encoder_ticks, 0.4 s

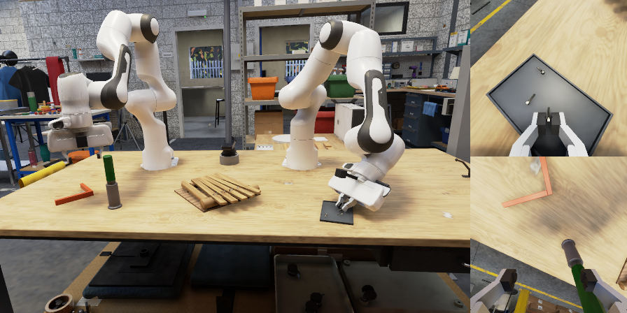R joints 46 2 -56 143 3 36 -46, 521 -441 179, 1 0 -100, -56 83 0, 80. L joints -40 34 21 130 72 37 28, 552 436 19, 34 -65 -68, -89 -46 0, 6. Camera 1460 198 436, -96 -11 -26, -10 99 -4
2570,2068,1416,3676,2078,2457,1524,80,1589,2440,2288,3526,2870,2470,2367,6

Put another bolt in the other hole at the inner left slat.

2570,2068,1416,3676,2083,2458,1520,80,1590,2420,2292,3536,2866,2473,2364,0
